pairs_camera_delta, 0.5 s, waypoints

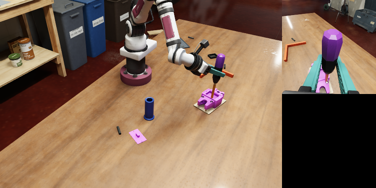R 325 -92 1056, 80 19 56, 38 57 -73, 32. Camera 1528, 0 -79 -61

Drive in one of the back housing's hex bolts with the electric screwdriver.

position x=+0 y=+7 z=+4 rotation rx=+0.0 ry=-0.1 rz=+0.1 grip=-32
